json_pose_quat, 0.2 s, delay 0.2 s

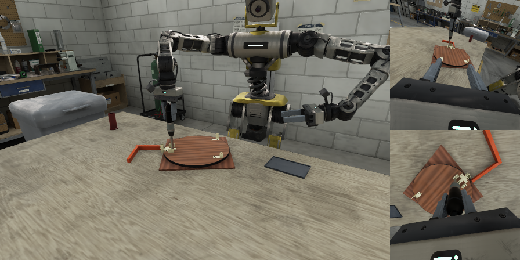R 548 -216 182, 0 0 -100, 0 -100 0, 31. L 366 205 181, 31 -94 -15, -95 -31 0, 60. Base. Camera 1280 328 481, -80 -47 -37, -49 87 -4
{"right": {"position": [0.548, -0.216, 0.182], "rotation": [0.001, 1.000, 0.000, 0.000], "gripper": 0.031}, "left": {"position": [0.366, 0.205, 0.181], "rotation": [0.383, 0.615, -0.444, 0.528], "gripper": 0.060}, "base": [0.000, 0.000, 0.000]}

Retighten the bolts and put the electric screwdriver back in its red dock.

{"right": {"position": [0.548, -0.217, 0.182], "rotation": [0.000, 1.000, 0.000, 0.001], "gripper": 0.021}, "left": {"position": [0.366, 0.205, 0.180], "rotation": [0.383, 0.614, -0.445, 0.528]}}
